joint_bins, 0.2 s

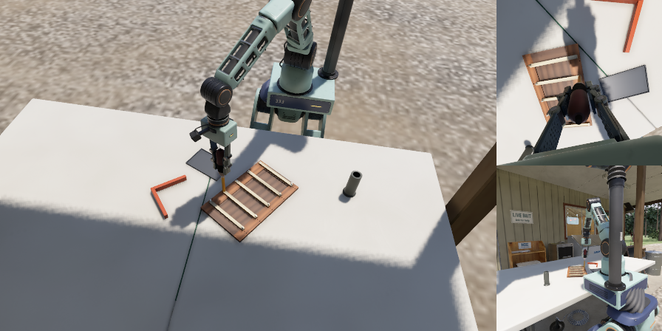R joints 13 32 -17 91 16 57 -6, 525 -209 148, 6 6 -100, -49 -87 -8, 30. Torso joints 279. Base. Camera 1290 -49 1035, -66 -6 -75, -15 99 5

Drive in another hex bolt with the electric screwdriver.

148 128 136 130 145 130 105 3 128 128 128 128
